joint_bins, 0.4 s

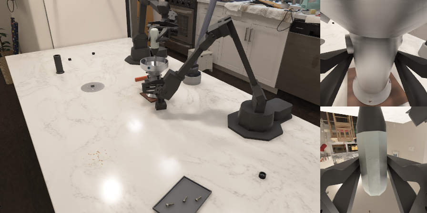R joints 84 17 85 -82 53 -85, 280 62 289, 84 48 -24, -49 87 1, 34. L joints 42 29 118 106 71 -148, 262 36 84, -32 -94 -13, -95 32 -1, 61. Camera 831 974 565, -47 -73 -49, -84 54 0

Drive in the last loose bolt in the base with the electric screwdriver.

128 128 128 128 127 127 115 128 128 128 128 128 128 221
